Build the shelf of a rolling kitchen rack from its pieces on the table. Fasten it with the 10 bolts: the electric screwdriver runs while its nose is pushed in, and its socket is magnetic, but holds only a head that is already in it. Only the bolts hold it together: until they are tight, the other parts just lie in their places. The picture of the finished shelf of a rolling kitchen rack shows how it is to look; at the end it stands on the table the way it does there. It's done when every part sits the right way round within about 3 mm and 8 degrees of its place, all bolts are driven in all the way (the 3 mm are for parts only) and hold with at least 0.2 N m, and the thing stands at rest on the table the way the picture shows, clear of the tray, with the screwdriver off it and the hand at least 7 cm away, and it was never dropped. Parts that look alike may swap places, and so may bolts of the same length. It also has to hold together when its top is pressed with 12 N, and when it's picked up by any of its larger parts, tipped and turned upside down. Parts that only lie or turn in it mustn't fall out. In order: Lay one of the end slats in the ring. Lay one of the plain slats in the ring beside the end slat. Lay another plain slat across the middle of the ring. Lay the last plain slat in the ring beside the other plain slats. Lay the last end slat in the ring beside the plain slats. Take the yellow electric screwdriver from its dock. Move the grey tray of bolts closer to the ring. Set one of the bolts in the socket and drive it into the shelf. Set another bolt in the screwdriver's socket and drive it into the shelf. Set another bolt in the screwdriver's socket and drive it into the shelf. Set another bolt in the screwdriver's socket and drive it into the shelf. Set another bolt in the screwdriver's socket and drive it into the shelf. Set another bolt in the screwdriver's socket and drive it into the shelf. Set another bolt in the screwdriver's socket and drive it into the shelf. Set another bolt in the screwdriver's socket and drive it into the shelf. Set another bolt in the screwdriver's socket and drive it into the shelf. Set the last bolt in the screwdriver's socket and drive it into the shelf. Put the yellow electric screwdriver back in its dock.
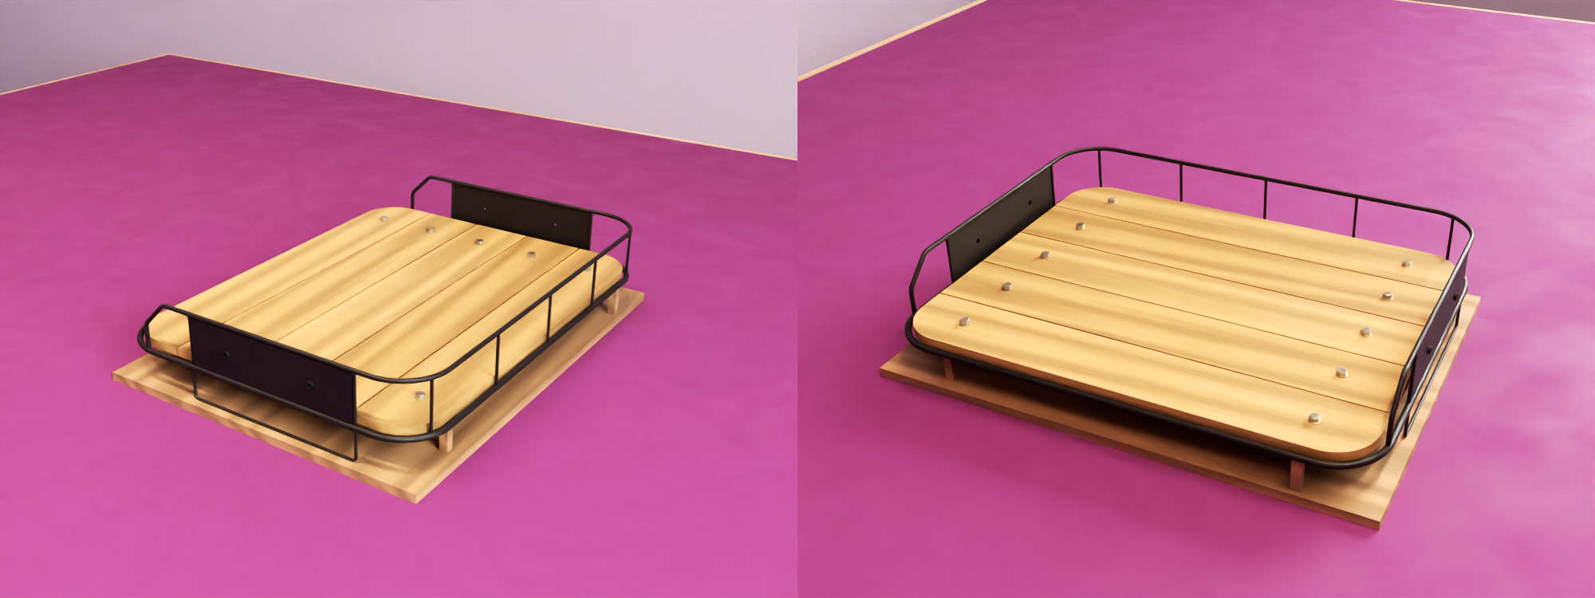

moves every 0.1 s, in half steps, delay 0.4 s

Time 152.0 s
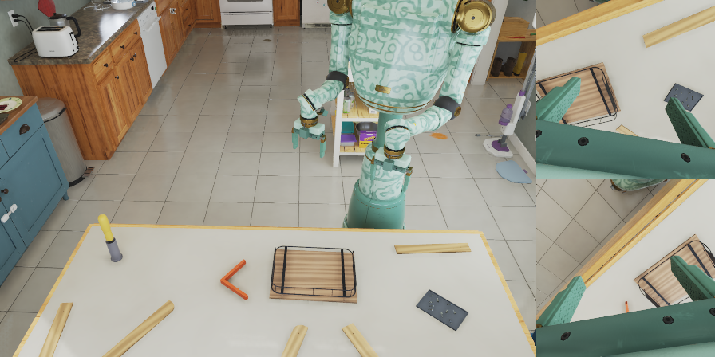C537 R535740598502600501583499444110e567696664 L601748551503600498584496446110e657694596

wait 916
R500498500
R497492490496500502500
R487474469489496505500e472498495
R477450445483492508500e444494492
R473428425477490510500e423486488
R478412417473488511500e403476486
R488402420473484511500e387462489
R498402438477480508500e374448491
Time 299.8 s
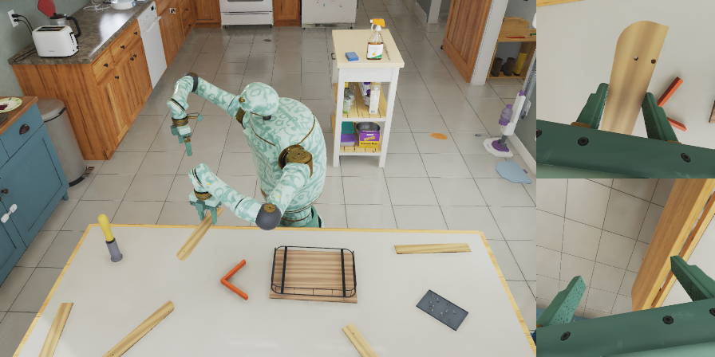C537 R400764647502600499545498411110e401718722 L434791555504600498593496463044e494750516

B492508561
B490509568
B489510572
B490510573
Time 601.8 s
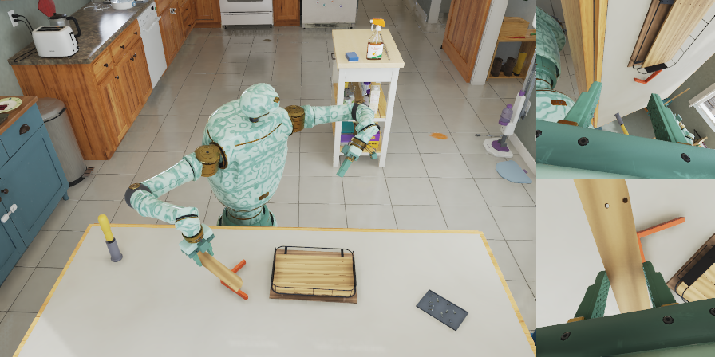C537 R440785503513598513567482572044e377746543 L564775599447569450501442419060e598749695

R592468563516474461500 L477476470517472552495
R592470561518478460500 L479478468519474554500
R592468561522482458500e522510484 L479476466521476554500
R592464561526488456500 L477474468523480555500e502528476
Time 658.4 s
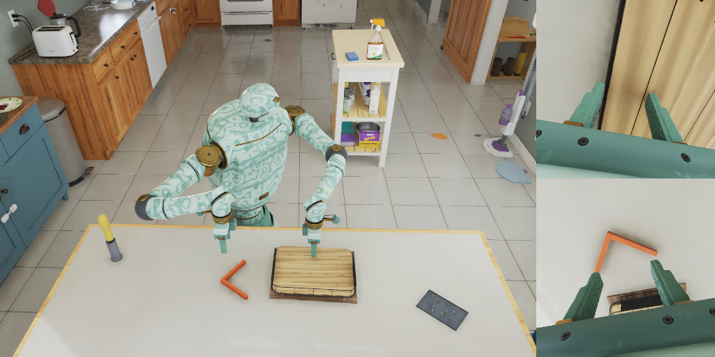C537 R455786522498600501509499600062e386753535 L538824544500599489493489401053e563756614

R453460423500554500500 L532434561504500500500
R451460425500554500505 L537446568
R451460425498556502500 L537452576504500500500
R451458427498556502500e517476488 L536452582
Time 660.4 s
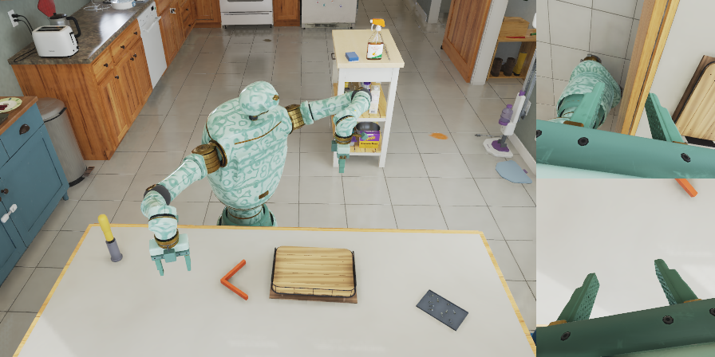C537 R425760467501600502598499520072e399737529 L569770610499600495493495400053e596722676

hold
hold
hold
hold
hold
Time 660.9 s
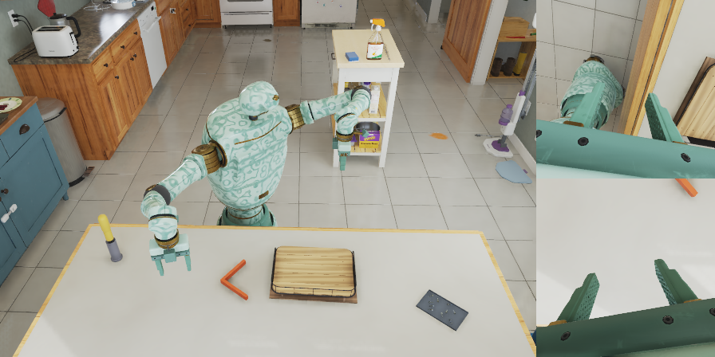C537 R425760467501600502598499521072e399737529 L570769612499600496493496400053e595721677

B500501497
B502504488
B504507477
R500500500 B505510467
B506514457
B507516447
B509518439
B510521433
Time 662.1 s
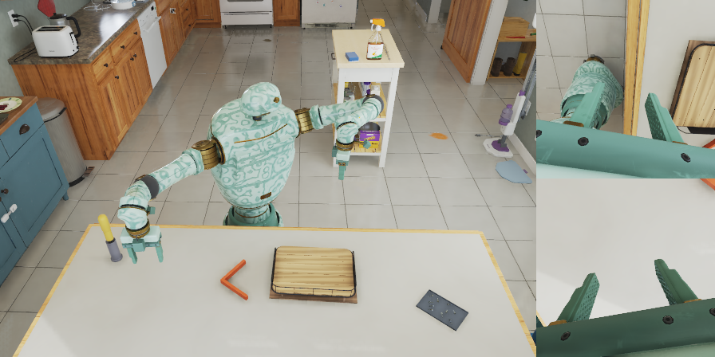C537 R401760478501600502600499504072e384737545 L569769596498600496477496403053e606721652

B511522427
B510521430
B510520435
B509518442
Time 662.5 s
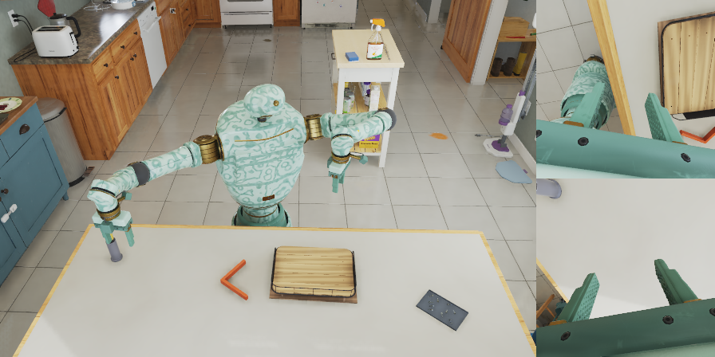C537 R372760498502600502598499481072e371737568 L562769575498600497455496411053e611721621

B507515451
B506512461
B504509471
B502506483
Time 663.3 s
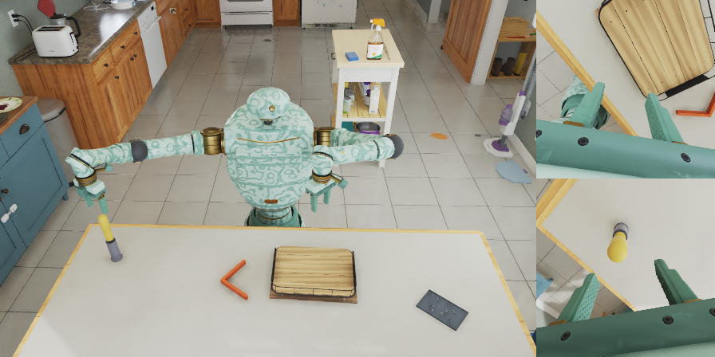C537 R338760542502600501585499447072e362737605 L543769546497600498426496432053e606721575

hold
hold
hold
hold
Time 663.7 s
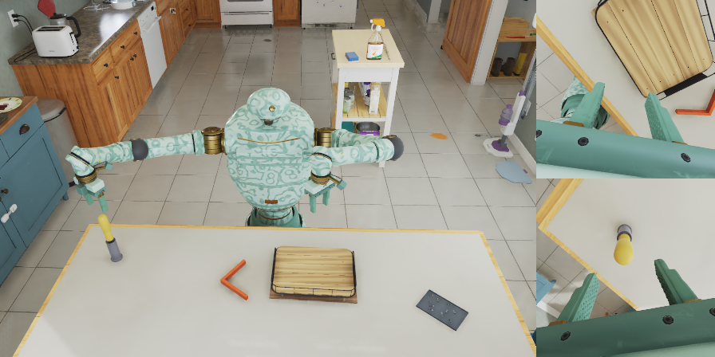C537 R337760544502600501584499446072e362737606 L542769545496600498425496434053e606721573

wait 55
R500500502500500500503
R500508502
R500518504500500500491
R500536504e492512519
R498552504500502500488
R498558504
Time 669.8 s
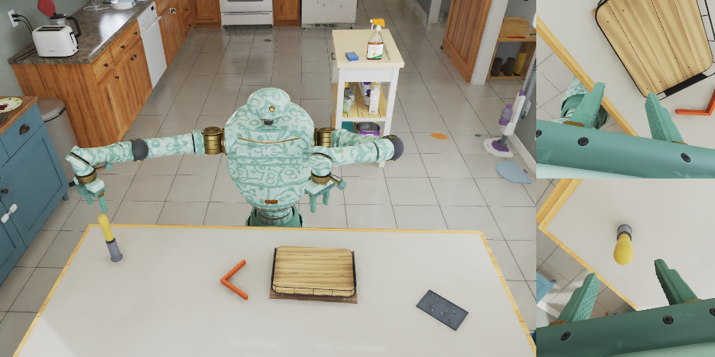C537 R337760544502600501584499446075e362737606 L542769545496600498425496434053e606721574

R500560502500500500496
R500560502
R498558502498500500495
R498548502
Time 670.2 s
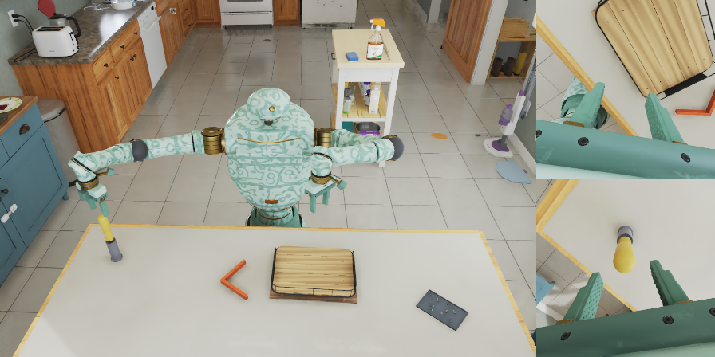C537 R336768545502600501584499445062e360740609 L542769545496600498425496434053e606721574

R500536502500500500496
R502526500
R502518500
R500510502
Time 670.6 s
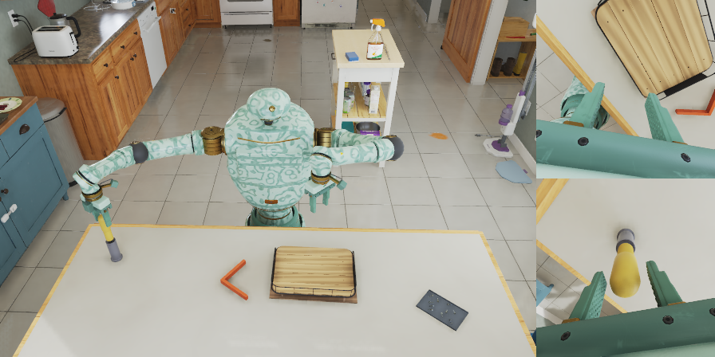C537 R336781545502600501584499445053e359745613 L542769545496600498425496434053e606721574

hold
hold
R500498502498500500460
R500498502498500500460
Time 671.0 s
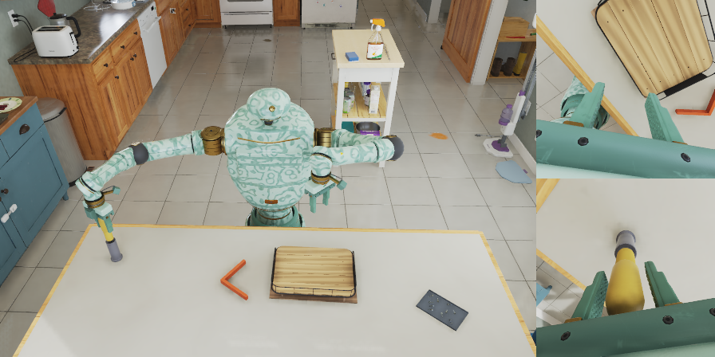C537 R336788545502600501584499445049e359747614 L542769545496600498425496434053e606721574

R500498502500500500466
hold
hold
hold
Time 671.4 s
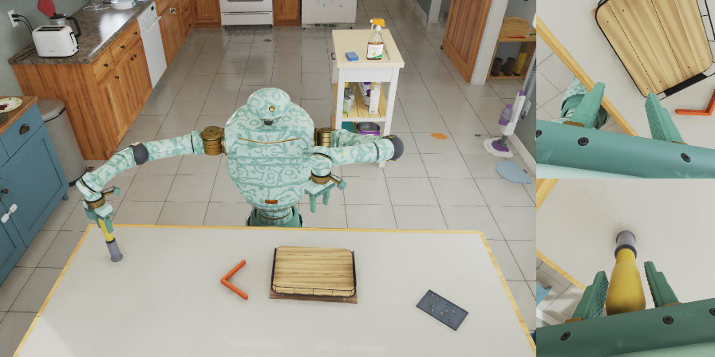C537 R336789545502600501584499445034e359747615 L542769545496600498425496434053e606721574

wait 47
R500494502 L500502498500500500505
R500484502 L503508492
R502464504 L504516480500498500500
R504440502 L504528462
R502422500 L504538444500498500510
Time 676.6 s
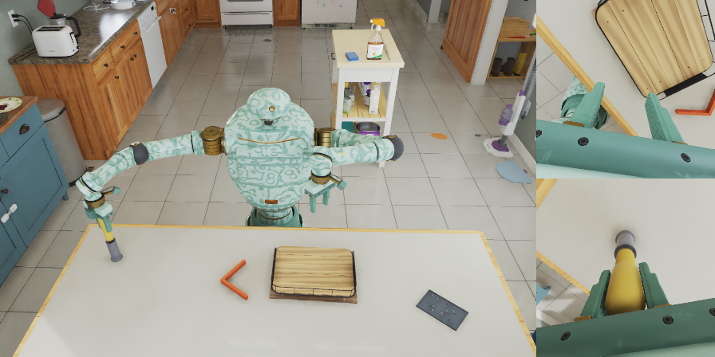C537 R336789545502600500584498445035e359747615 L542769545496600498425496434053e606721574

R500408496 L507546432498496500500
R503402494 L509550427498496500507
R513402495e515446475 L510552425498496500500
R533414495 L510552425498496500508
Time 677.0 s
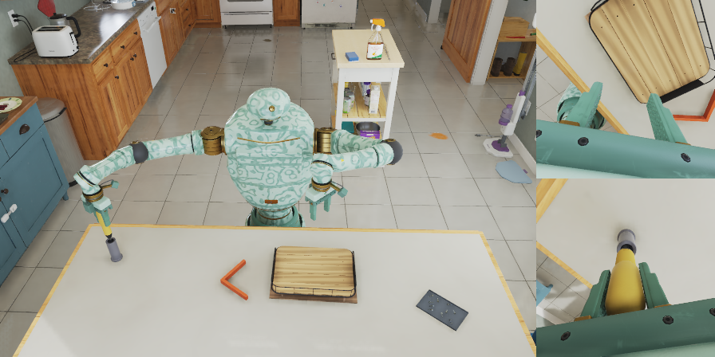C537 R336779546502600501584499445035e359745614 L542774538497600498426496433068e605724571

R566450501e500460516 L511548427498496502500
R591486499e495476530 L510550423498496502508e471546471
R599500494 L504550420496496500500
R600506490 L504556420498496500507
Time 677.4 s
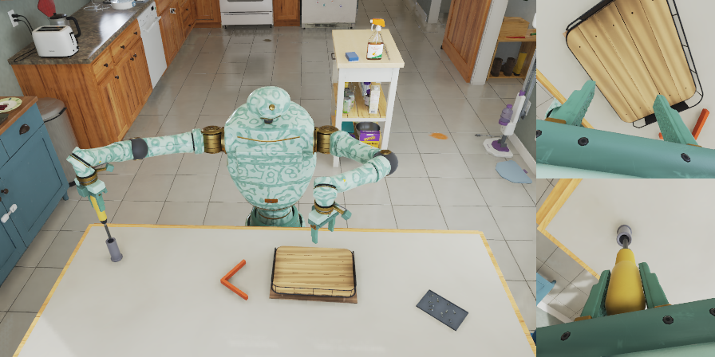C537 R337761545502600501584499445035e361737608 L544784523497600499428497431075e600732566

R605500490 L504546420496496500500
R609500497e507484495 L507546428496496500506
R607504497 L507544434496496500500
R603504496 L506538444498496500500
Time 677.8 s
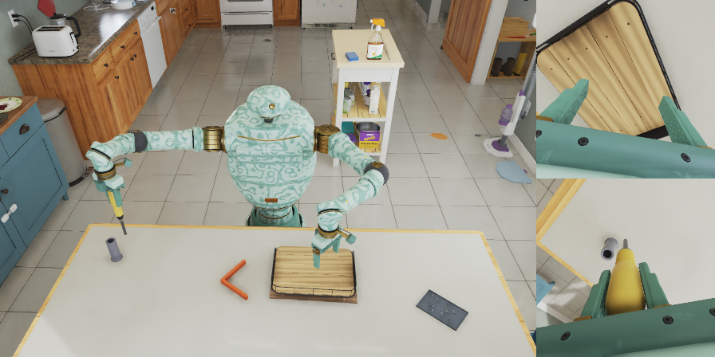C537 R357756543501600501584500445034e361731612 L546797504497600499430497429098e592741560

R599500498 L504522462
R600498500 L502510480
R601498496 L501504490
R601500492 L500500496498500500505
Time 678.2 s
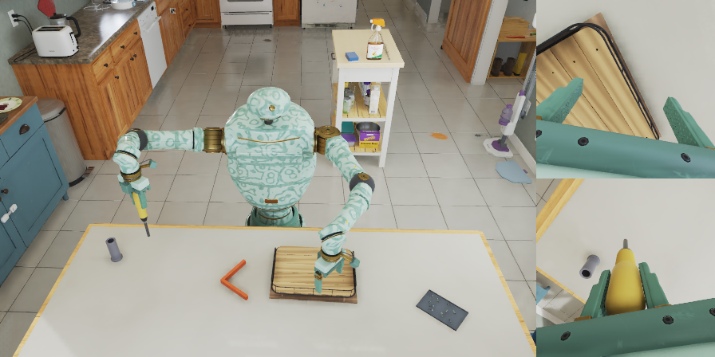C537 R377757542501600501584500445034e362729611 L547806490497600499432497427104e579749554

R601502490 L500498500
R599502492
R591500491 L500498502498500500497
R577500492
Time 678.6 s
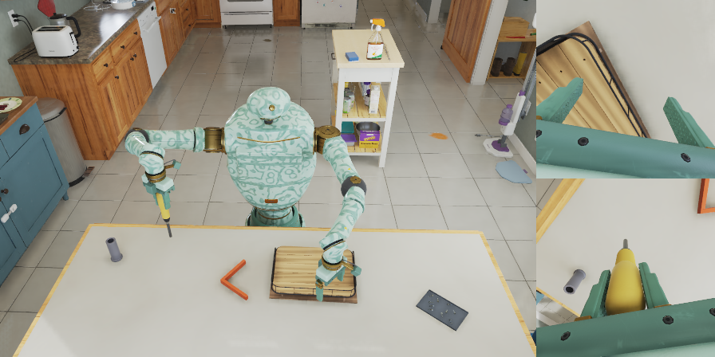C537 R399757541501600501584500445034e365724604 L547810485497600498432497426104e572750552

R557500496
R534500501
R514498501
hold
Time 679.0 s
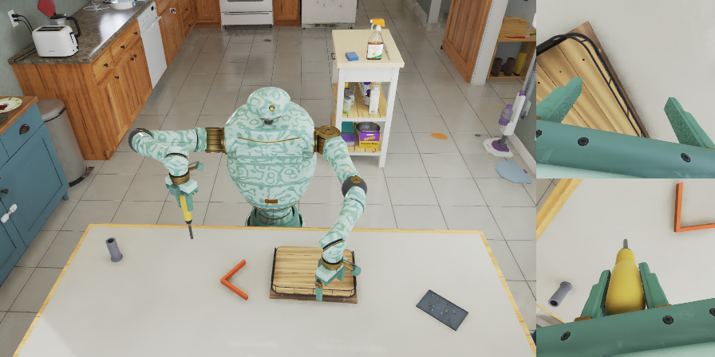C537 R422758539501600501584500445034e373719594 L547810485497600497432496426106e572750552

R502496502
hold
hold
hold
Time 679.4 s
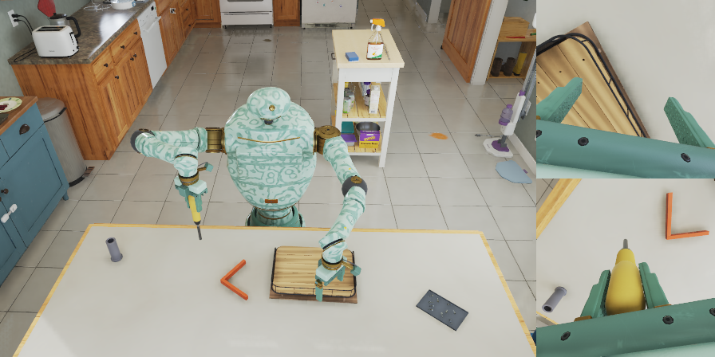C537 R428759538501600501584499445034e376717590 L547810485497600497432496426106e572750552

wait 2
B500502500
B500508500
B500516500
B500525499
B500534499
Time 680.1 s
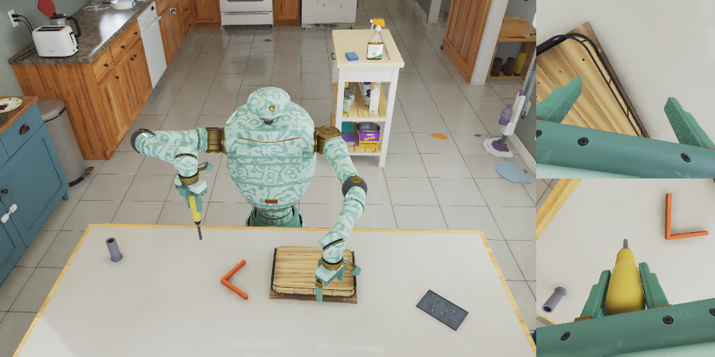C537 R428759538502600501584499445034e376717590 L547810485497600497432496426106e572750552

B500542499
B500549499
B500555499
B500559499
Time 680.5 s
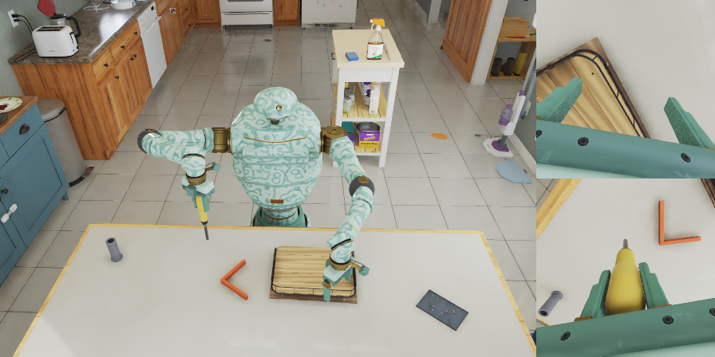C537 R435759538502600501584499445034e383717590 L554810484497600497432496426106e579750551

B500562499
B500565499
B501565499
B501564499
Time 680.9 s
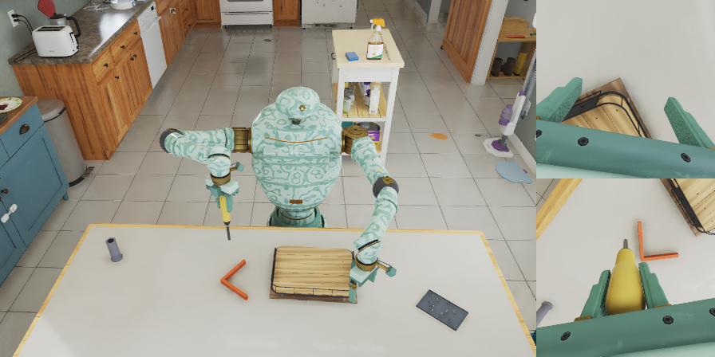C537 R459759537502600501583499445034e404717589 L578810483497600497432496427106e600750550

B500561499
B500558499
B500553499
B500547500
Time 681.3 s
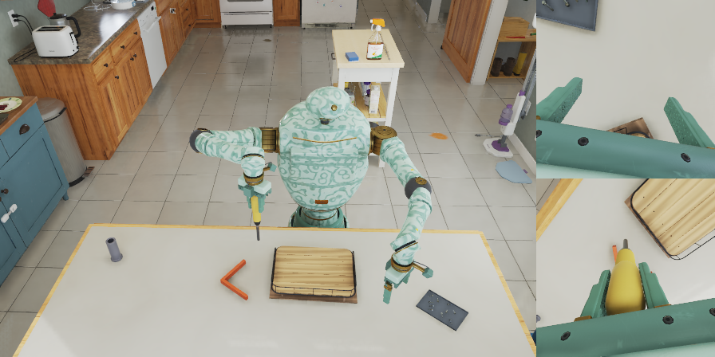C537 R484759536502600501583499445034e432717588 L603810481497600497432496427106e628750548

B500540500
B500532499
B500523499
B500514500
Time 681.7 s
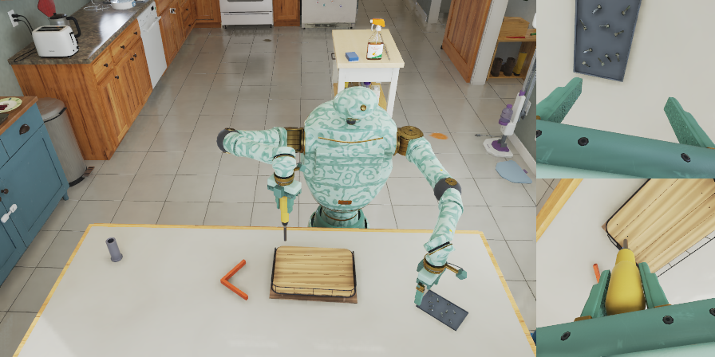C537 R510759534501600501583499444034e458717587 L628810479497600497432496427106e654750546

hold
hold
hold
hold
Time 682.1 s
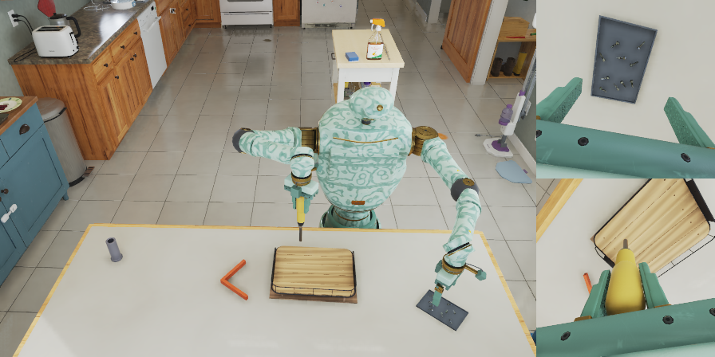C537 R524759533501600501583499444034e472717586 L642810478497600497432496427106e668750545

hold
hold
hold
hold
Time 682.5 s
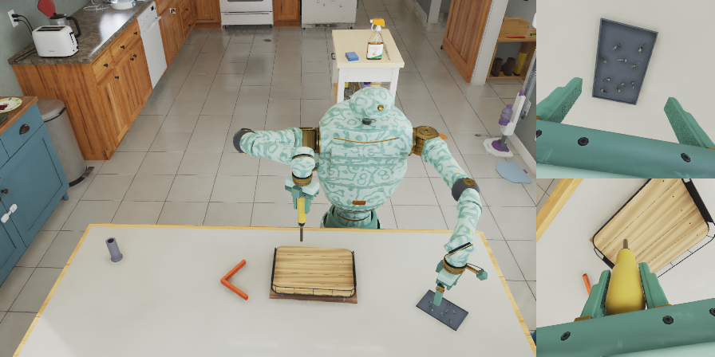C537 R525759533502600501583499444034e474717586 L643810478497600497432496427106e669750545

hold
hold
hold
hold
hold
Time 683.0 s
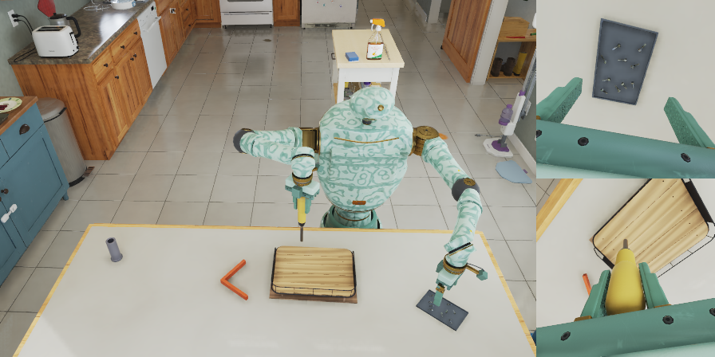C537 R525759533502600501583499444034e474717586 L643810478497600497432496427106e669750545

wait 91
L500504502
L502512502
L504528502
L508546505
L509560507500498500500
L508564505
L506558503
L504546500
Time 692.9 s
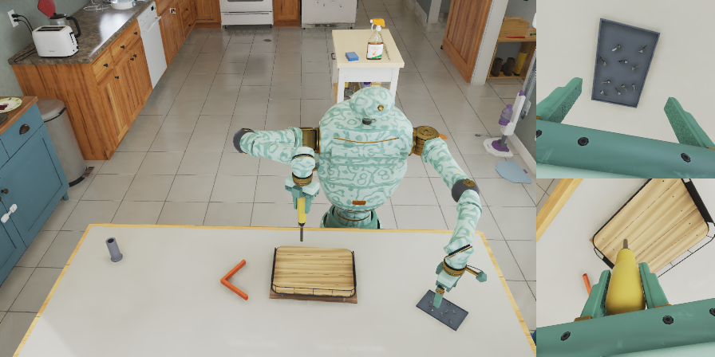C537 R525759533502600501583499444034e474717586 L644814478497600497432496427106e669752545

L502532500
L502520502
L502510502
L502504500
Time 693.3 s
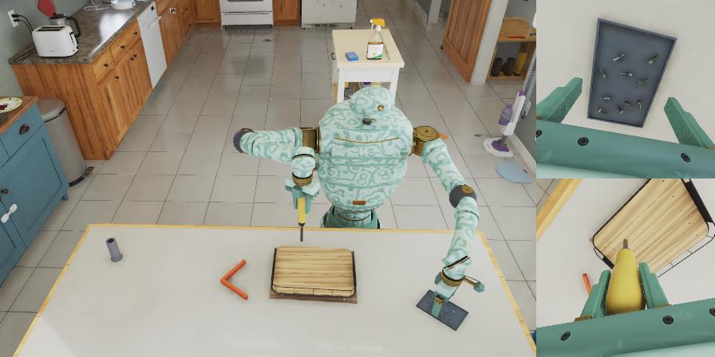C537 R525759533502600501583499444034e474717586 L645827479497600498432496427106e669760546

hold
hold
L500498502500500500460
L500498502500500500460
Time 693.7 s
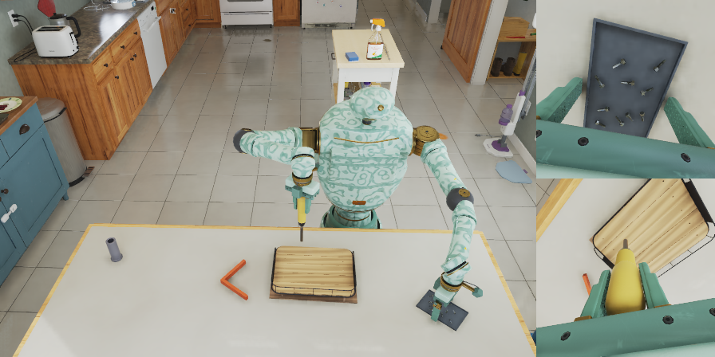C537 R525759533502600501583499444034e474717586 L646833479497600497432496427106e667762546

L500498502500500500460
L500498502500500500490
L500498502500500500490
L500498502500500500490
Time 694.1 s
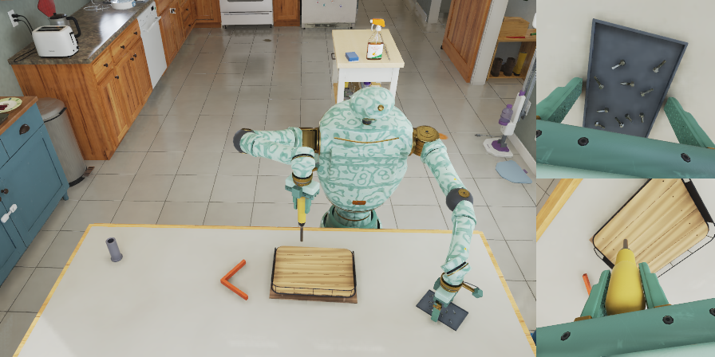C537 R525759533502600501583499444034e474717586 L646833479497600497432496427106e667762546

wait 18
L500490502
L502478502
L504450502
L504422502
L500408502e520452498
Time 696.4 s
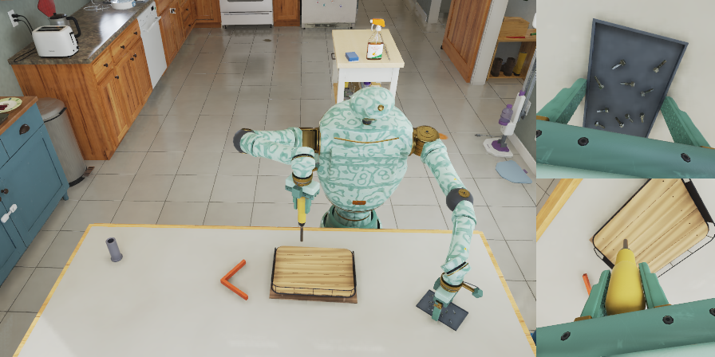C537 R525759533502600501583499444034e474717586 L646833479497600497432496427096e667762546

L495408506
L497426526
L499452548
L503476549
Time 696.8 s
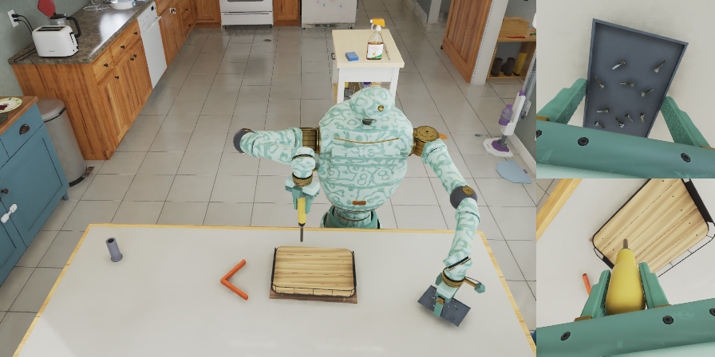C537 R525759533502600501583499444034e474717586 L646827479497600498432497427096e671759546

L505486533
L502490516
hold
L500490504
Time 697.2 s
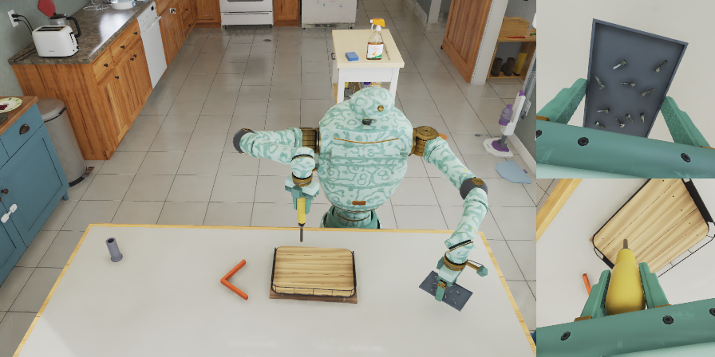C537 R525759533502600501583499444034e474717586 L646811485498600497432496427096e679751548

hold
hold
hold
hold
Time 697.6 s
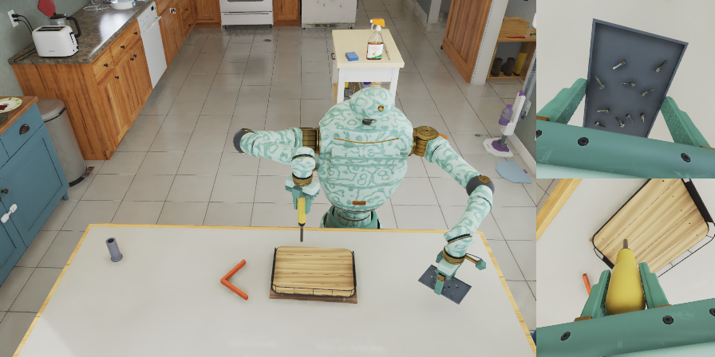C537 R525759533502600501583499444034e474717586 L647810489497600498432496427096e684751550

hold
R500492504 L500484502
R499478506e503474508 L500470502498500500500e496490504
R501462506498500500500e507450515 L500456502e489480509
R501448508e510438517 L500444504e483468512
R499444506e511432515 L502438504e479460514
